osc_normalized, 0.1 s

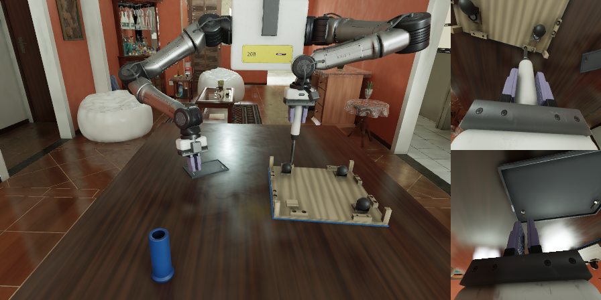R 435 -274 38, 20 11 -97, -50 86 0, 9. L 375 78 200, 3 -1 -100, 0 -100 1, 30. Base. Camera 1295 -159 466, -92 -1 -39, -1 100 1

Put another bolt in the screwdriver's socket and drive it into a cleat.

[0.000, 0.000, 0.000, 0.000, 0.000, 0.000, 0.79, 0.001, 0.001, -0.003, 0.000, 0.000, 0.000, 0.98, 0.000, 0.000, 0.000]
